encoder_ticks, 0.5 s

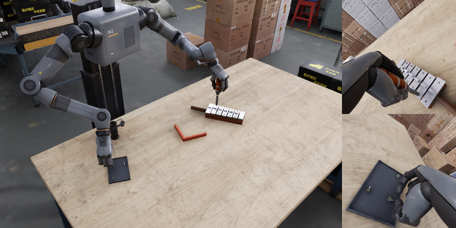R joints -17 58 -31 116 -5 -67 97, 414 -381 24, 3 -2 -100, 72 -69 4, 3, tips 17 33 108, 25 60 109, 6 44 75, -13 40 67. L joints 4 52 -18 119 30 -70 37, 535 307 158, -4 2 -100, -100 0 4, 21, tips 17 -27 124, 25 -64 124, 6 -65 124, -14 -43 56. Torso joints 703. Base. Camera 1245 -891 991, -53 60 -59, 75 66 -1
1860,2709,1695,3369,1992,1289,3156,3,17,33,108,25,60,109,6,44,75,-13,40,67,2091,2644,1846,3406,2389,1249,2467,21,17,-27,124,25,-64,124,6,-65,124,-14,-43,56,703,0,0,2048

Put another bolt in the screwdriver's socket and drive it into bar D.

1860,2709,1695,3369,1992,1289,3156,3,17,33,108,25,59,108,6,44,74,-13,40,67,2087,2644,1847,3410,2388,1249,2468,6,21,-59,111,25,-51,119,6,-48,117,-13,-42,56,703,0,0,2048
